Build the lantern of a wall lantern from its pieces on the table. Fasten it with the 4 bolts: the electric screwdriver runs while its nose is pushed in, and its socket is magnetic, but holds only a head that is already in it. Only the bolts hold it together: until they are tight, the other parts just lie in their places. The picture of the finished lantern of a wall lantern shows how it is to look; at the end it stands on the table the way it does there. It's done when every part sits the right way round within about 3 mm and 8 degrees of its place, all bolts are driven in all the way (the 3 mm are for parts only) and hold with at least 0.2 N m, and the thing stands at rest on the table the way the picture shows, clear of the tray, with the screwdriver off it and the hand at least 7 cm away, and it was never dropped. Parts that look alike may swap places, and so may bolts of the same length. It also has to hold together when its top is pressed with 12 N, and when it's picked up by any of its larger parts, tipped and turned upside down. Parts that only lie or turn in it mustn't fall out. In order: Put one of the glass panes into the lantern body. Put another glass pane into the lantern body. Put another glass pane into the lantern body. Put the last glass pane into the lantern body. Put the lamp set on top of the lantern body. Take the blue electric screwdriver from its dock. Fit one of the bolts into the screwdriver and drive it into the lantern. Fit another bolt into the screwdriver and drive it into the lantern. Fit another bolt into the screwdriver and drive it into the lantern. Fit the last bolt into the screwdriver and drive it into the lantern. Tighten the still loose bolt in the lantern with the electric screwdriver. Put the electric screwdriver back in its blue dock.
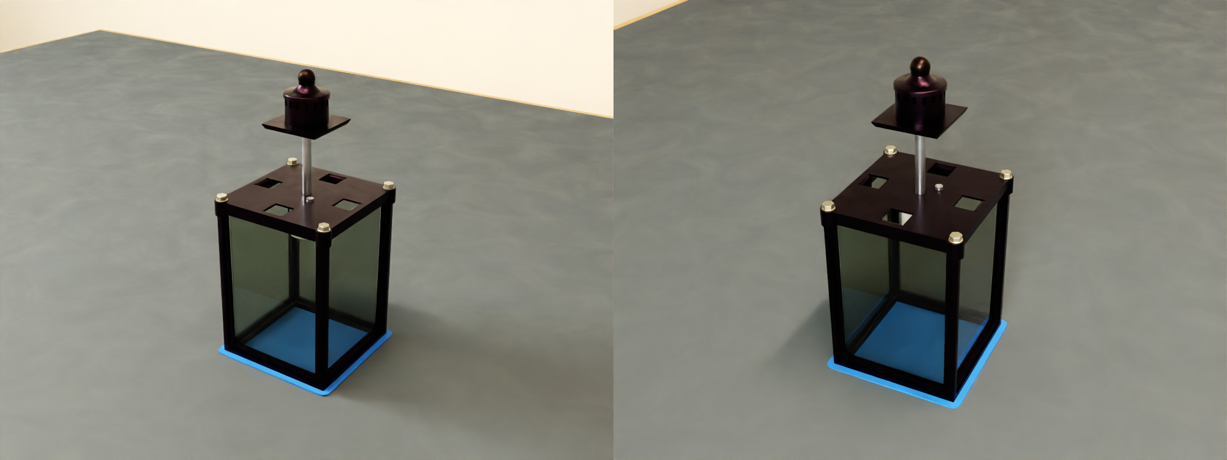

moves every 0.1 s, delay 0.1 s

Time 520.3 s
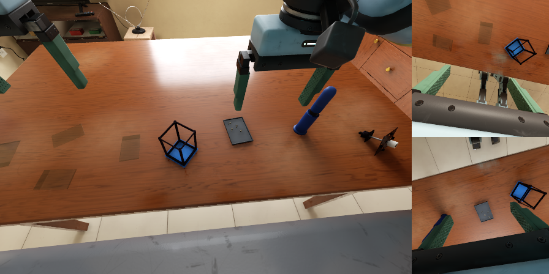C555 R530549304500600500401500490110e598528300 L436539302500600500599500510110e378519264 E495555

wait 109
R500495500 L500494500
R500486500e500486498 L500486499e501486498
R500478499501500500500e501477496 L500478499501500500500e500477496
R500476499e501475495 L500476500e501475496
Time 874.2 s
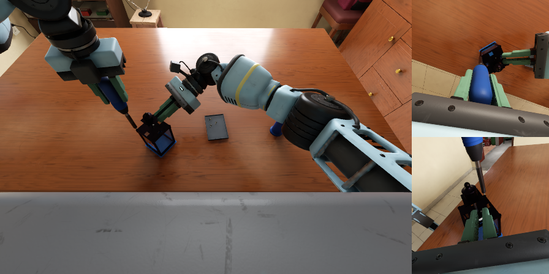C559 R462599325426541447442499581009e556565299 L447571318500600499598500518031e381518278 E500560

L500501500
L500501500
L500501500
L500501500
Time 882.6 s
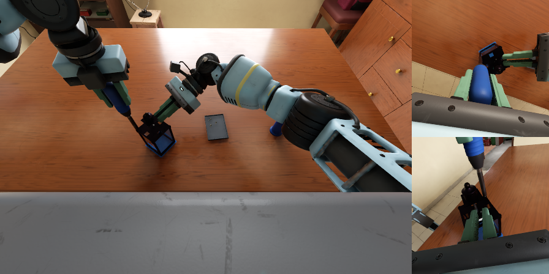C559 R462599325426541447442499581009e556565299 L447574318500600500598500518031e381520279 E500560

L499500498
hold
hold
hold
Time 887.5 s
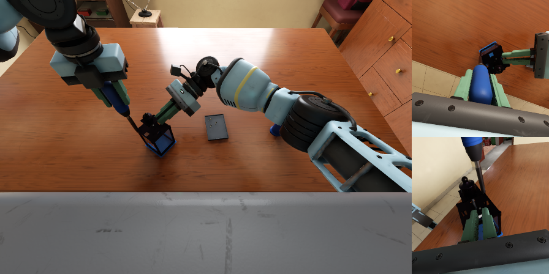C559 R462601325426541447442499581009e555566298 L447573318500600499598500518031e381520278 E500560

hold
hold
hold
hold
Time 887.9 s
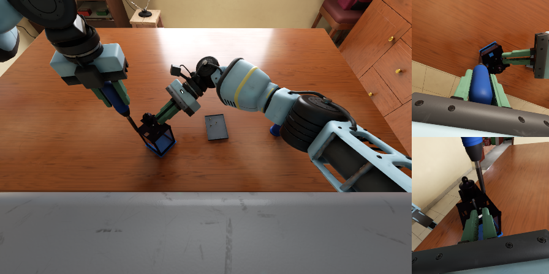C559 R462601325426541447442499581009e555566298 L447573318500600499598500518031e381520278 E500560

hold
hold
hold
hold
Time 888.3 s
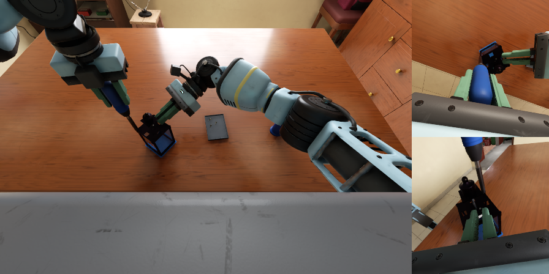C559 R462601325426541447442499581009e555566298 L447573318500600499598500518031e381520278 E500560

R500501500
hold
R500502500 L500495500
L499490500
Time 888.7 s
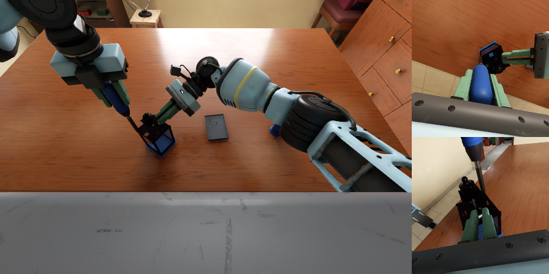C559 R462601325426541447442499581009e555566298 L447573318500600499598500518031e381520278 E500560

L499486500
R501500500 L499486499
R505496503 L500485499
R511491508 L500485499
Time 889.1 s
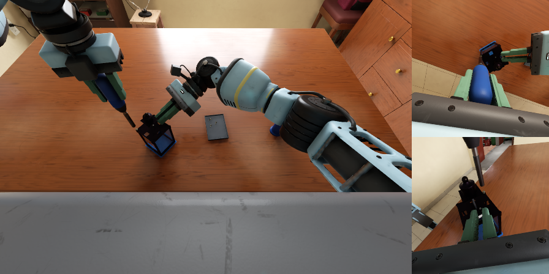C559 R463601325426541447442499581009e555566298 L446568317500600499598500518031e381519278 E500560

R521489514 L501491500
R528492519497502497500 L500497500
R530498520490507489500
R526503516484512481500
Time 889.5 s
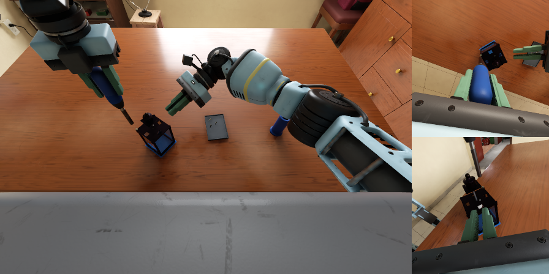C559 R472598332426542447444505583009e559563300 L446564317500600499598500518031e381517277 E500560

R519508511480516475500
R512511506479518473500
R509512504479520474500
R510512504480521474500
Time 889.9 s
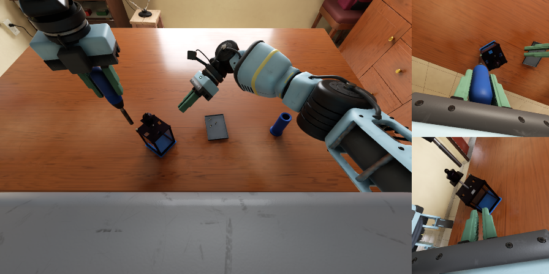C559 R480601336431553451474545585009e562559301 L446565317500600499598500518031e381517277 E500560

R511512505480522474500
R511512505480524475500
R511512504481525476500
R511512503482525476503
